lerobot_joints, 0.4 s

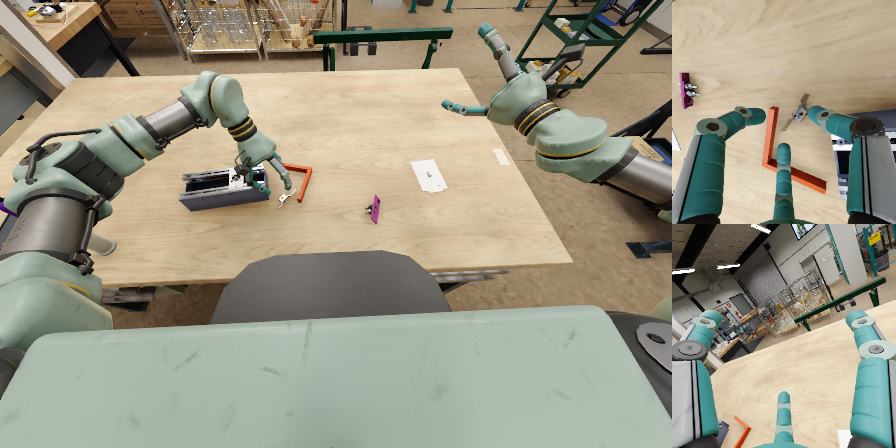R joints 57 77 -66 119 -16 -27 -98, 596 -335 316, 95 31 4, 17 -43 -89, 142, tips 0 -82 146, 71 41 146, -71 41 147. L joints 74 35 -78 85 -113 104 128, 504 134 81, -23 -32 -92, -41 89 -21, 53, tips 0 39 146, 28 -16 146, -28 -16 146. Torso joints 315. Base. Camera 92 -5 572, 49 -2 -87, -5 -100 0
{"right_j1.pos": 57.3, "right_j2.pos": 76.9, "right_j3.pos": -65.6, "right_j4.pos": 119.2, "right_j5.pos": -15.9, "right_j6.pos": -27.4, "right_j7.pos": -97.5, "right_grip.pos": 100, "right_thumb_x.pos": 0.0, "right_thumb_y.pos": -81.8, "right_thumb_z.pos": 146.2, "right_index_x.pos": 71.1, "right_index_y.pos": 40.9, "right_index_z.pos": 146.5, "right_middle_x.pos": -70.9, "right_middle_y.pos": 40.9, "right_middle_z.pos": 146.8, "left_j1.pos": 74.1, "left_j2.pos": 34.7, "left_j3.pos": -77.7, "left_j4.pos": 84.7, "left_j5.pos": -113.4, "left_j6.pos": 104.2, "left_j7.pos": 128.1, "left_grip.pos": 37, "left_thumb_x.pos": 0.0, "left_thumb_y.pos": 39.0, "left_thumb_z.pos": 146.2, "left_index_x.pos": 28.2, "left_index_y.pos": -16.1, "left_index_z.pos": 146.1, "left_middle_x.pos": -27.9, "left_middle_y.pos": -16.3, "left_middle_z.pos": 146.2, "t1.pos": 315.2, "forward.pos": 0.0, "left.pos": 0.0, "turn_left.pos": 0.0}

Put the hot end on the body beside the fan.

{"right_j1.pos": 57.2, "right_j2.pos": 76.9, "right_j3.pos": -65.6, "right_j4.pos": 119.1, "right_j5.pos": -15.9, "right_j6.pos": -27.4, "right_j7.pos": -97.5, "right_grip.pos": 100, "right_thumb_x.pos": 0.0, "right_thumb_y.pos": -81.7, "right_thumb_z.pos": 146.3, "right_index_x.pos": 71.2, "right_index_y.pos": 41.1, "right_index_z.pos": 146.4, "right_middle_x.pos": -71.1, "right_middle_y.pos": 41.1, "right_middle_z.pos": 146.7, "left_j1.pos": 73.6, "left_j2.pos": 34.4, "left_j3.pos": -77.5, "left_j4.pos": 84.4, "left_j5.pos": -113.5, "left_j6.pos": 104.1, "left_j7.pos": 130.3, "left_grip.pos": 37, "left_thumb_x.pos": 0.0, "left_thumb_y.pos": 39.8, "left_thumb_z.pos": 145.9, "left_index_x.pos": 28.2, "left_index_y.pos": -16.2, "left_index_z.pos": 145.9, "left_middle_x.pos": -27.6, "left_middle_y.pos": -16.3, "left_middle_z.pos": 146.0, "t1.pos": 315.3, "forward.pos": 0.0, "left.pos": 0.1, "turn_left.pos": 0.0}
